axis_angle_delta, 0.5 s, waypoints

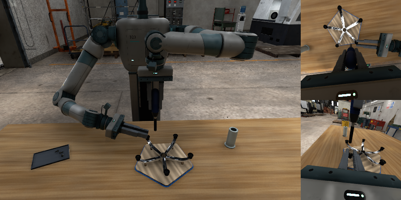R 530 4 78, 17 96 -23, 98 -17 0, 15. L 532 49 224, 0 0 -100, 0 -100 0, 31. Camera 1173 22 586, -89 1 -46, 2 100 -1

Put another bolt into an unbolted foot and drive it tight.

right position: -0.1 -0.1 -0.7; rotation: -0.96 0.27 0.06 1.1
left position: 0.1 -2.1 -1.4; rotation: -0.84 -0.50 -0.22 0.2; gripper: 1.5
